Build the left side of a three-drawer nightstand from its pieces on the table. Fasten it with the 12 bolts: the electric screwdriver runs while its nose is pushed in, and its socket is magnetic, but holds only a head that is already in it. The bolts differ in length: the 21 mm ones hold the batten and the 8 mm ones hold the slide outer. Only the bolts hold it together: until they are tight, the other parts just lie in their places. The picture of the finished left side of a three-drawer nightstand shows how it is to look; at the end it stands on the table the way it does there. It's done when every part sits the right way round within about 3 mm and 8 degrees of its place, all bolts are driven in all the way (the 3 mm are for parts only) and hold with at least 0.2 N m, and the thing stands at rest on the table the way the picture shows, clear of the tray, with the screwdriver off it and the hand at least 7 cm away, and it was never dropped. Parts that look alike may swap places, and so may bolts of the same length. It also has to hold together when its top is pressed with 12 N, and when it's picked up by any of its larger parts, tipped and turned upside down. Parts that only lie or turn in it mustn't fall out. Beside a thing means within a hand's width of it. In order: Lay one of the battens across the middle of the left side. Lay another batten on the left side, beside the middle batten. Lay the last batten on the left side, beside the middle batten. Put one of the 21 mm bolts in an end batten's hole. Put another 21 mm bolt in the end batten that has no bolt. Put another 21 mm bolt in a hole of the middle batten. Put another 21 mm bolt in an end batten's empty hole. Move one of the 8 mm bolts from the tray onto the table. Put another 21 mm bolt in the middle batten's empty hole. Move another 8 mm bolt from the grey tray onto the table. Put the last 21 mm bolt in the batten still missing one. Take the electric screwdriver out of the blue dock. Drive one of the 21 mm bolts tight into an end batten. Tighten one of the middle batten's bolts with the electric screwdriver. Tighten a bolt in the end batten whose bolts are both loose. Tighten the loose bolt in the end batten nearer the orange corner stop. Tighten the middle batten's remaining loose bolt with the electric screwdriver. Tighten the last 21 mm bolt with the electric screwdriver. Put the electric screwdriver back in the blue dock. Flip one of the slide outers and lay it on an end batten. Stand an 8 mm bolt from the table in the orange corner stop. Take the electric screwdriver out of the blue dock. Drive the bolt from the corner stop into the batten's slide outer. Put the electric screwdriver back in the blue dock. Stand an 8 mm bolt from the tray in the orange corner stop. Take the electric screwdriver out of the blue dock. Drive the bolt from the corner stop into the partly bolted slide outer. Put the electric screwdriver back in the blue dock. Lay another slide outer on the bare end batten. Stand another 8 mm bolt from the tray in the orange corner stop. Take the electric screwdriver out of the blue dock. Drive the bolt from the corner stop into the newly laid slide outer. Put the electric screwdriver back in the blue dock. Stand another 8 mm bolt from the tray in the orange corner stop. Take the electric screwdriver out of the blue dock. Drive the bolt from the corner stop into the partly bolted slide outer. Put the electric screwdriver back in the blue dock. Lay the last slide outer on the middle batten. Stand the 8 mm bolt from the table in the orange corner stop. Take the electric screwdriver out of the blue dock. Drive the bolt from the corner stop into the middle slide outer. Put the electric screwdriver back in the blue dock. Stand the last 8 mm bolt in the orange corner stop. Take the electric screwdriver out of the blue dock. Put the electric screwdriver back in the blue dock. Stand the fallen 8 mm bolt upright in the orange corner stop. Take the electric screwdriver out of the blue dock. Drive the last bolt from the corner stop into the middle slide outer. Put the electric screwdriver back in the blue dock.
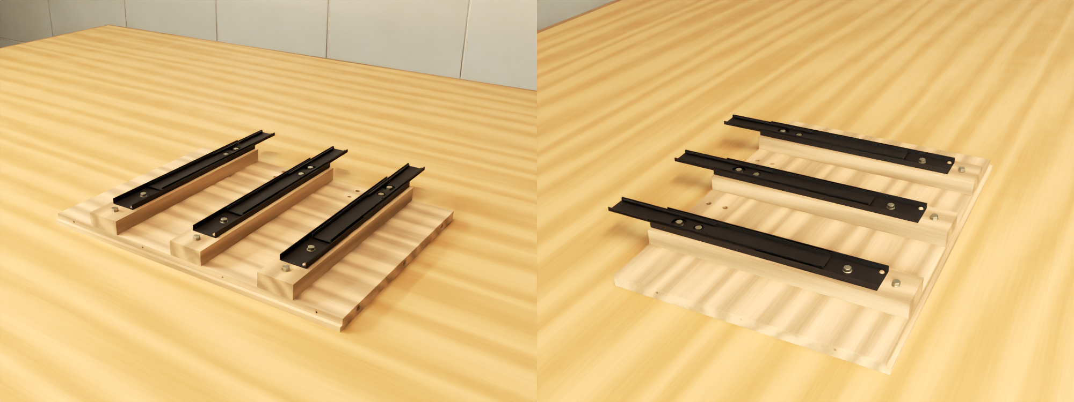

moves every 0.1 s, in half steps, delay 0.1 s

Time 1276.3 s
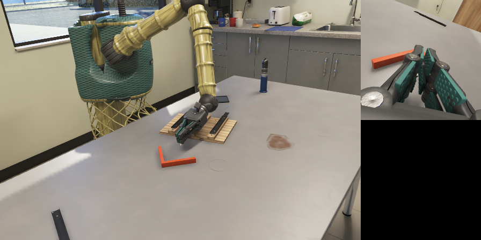C525 R491636501443527422419500559005e514517607

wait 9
R495500497
R491500491
R485502482
R482504472
R475506465
R470504460e491514469
